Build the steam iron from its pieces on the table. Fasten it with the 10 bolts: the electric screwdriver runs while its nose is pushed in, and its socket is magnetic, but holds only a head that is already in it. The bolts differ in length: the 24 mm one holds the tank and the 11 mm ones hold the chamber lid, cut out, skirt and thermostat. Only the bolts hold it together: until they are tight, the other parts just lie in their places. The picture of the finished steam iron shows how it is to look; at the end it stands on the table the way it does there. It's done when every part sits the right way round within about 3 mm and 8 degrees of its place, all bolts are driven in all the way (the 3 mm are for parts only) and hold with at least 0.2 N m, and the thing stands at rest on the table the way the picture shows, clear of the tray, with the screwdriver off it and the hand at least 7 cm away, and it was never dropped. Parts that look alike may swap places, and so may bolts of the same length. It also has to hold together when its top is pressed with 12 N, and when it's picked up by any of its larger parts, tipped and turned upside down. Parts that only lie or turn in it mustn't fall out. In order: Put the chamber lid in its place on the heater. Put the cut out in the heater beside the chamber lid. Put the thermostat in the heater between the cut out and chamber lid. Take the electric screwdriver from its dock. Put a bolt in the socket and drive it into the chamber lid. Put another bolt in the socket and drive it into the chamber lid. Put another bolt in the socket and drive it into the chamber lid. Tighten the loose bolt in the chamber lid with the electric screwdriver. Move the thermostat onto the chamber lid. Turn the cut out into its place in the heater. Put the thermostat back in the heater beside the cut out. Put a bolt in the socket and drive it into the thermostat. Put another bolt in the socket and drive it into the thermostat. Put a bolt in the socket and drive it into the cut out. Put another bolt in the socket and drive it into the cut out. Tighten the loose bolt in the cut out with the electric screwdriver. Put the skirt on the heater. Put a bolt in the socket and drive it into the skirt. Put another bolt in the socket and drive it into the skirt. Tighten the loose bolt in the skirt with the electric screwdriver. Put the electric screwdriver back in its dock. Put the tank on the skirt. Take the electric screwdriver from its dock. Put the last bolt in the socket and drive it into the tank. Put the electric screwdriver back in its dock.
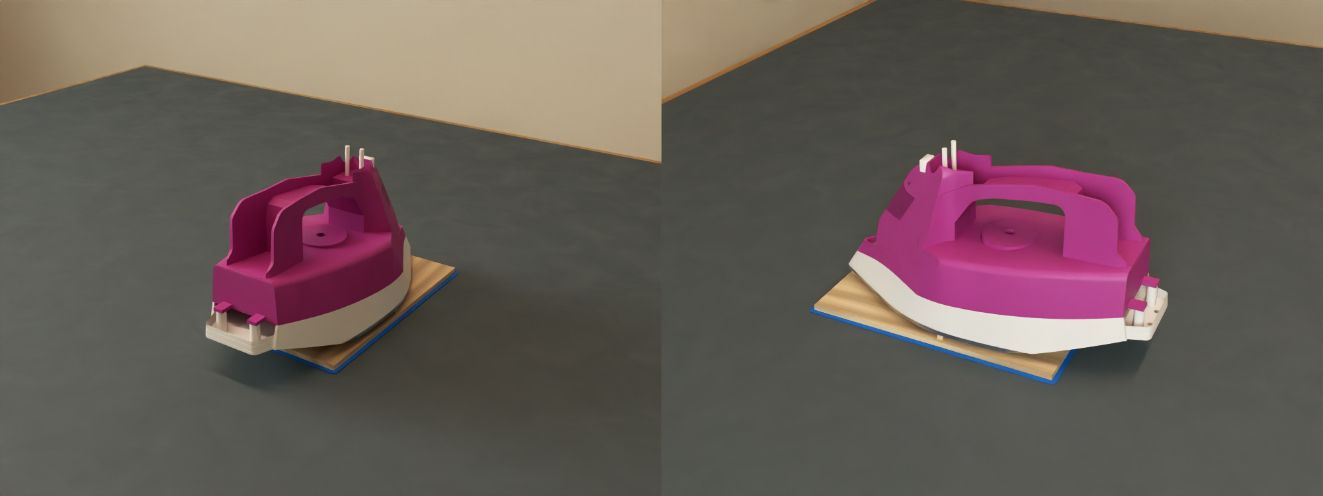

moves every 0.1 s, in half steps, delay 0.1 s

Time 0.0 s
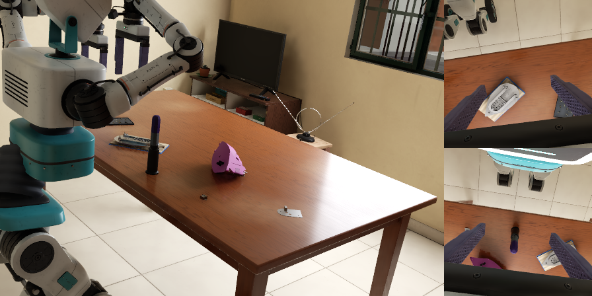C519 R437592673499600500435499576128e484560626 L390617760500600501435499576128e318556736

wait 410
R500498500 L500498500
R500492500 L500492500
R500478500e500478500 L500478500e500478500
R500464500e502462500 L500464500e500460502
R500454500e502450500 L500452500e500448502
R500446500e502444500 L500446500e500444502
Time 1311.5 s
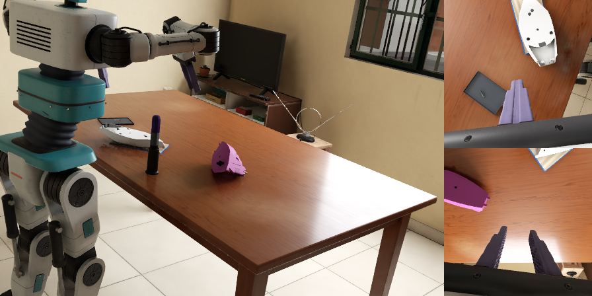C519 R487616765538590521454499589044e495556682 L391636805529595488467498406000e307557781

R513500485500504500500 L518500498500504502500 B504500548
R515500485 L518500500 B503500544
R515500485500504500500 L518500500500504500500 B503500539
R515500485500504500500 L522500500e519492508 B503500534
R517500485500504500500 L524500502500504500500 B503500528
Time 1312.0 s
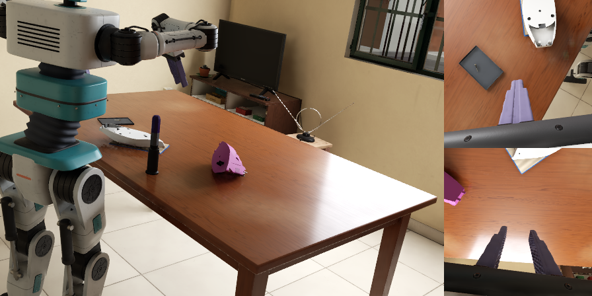C519 R474616780535590525443499582044e494556701 L373636807530595492480498402000e293556771

R519500486500504500500 L522498502500506500500 B502500523
R519498484500506500500 L522498500500506500500 B502500518
R519500484500506500500 L522500500500504500500 B501500513
R519500486500504500500 L524500502500504500500 B501500508
R521502486500504500500 L524500502500504500500
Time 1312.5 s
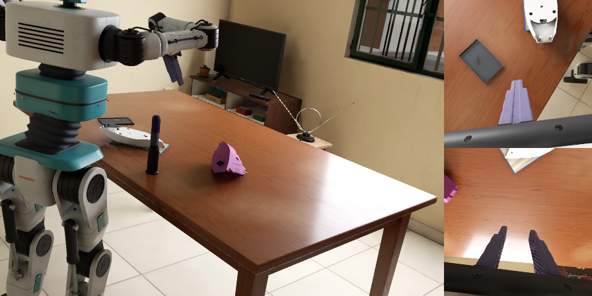C519 R471616784534590526441499580044e495557708 L369636807530595492482498402000e290555768

R517500485500504500500 L522500500500504500500
R513500487500504500500 L516502499500504500500
R509500493 L510502501
hold
R500502500
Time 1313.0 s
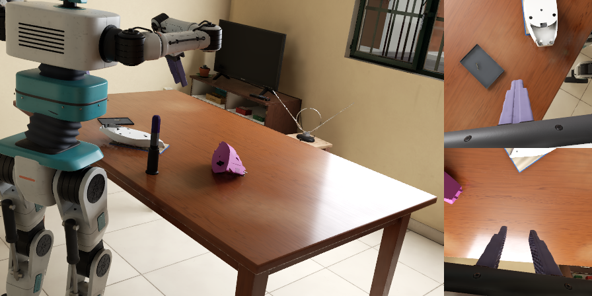C519 R474616781535590526443499582044e497557706 L373636808530595491480497402000e294555770

hold
hold
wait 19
R502502498500500502500
R505504492501504508500
R511508485503510516503
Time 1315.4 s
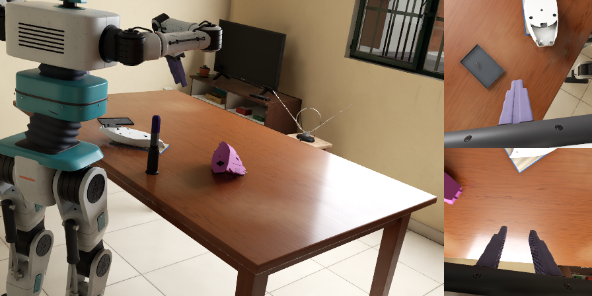C519 R475616781534591526443498582044e498557706 L373636808530595491480498402000e294555770

R521518472506518527500
R527526462505526539505
R534528455504532547500
R538526451502536548503
R543528445498538548500
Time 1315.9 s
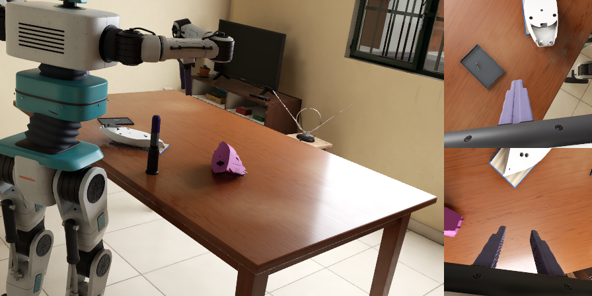C519 R482622772509596525467479592052e508563691 L373636808530595491480498402000e294555770

R545528444494540548500
R547528444490544547500
R549528446486544543505
R549526446485544539500
R549524446483544535500
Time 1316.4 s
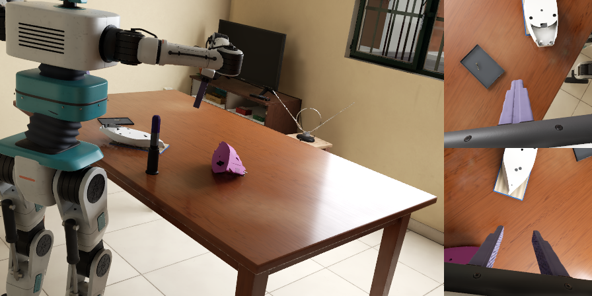C519 R494629756476595520515483597057e515569670 L373636808530595491480498402000e294555770

R555524443479546530500
R559526441475550528505
R559528439476552526500
R561528439476552522500
R566526437474554520500
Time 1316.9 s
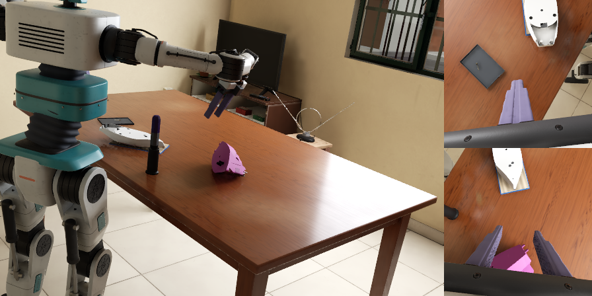C519 R510636740458589518559511580062e516572659 L373636808530595491480498402000e294555770

R570524438472554518500
R573526440473554516500
R571526442473554514505
R563522447477548512500
R552518456481540508500
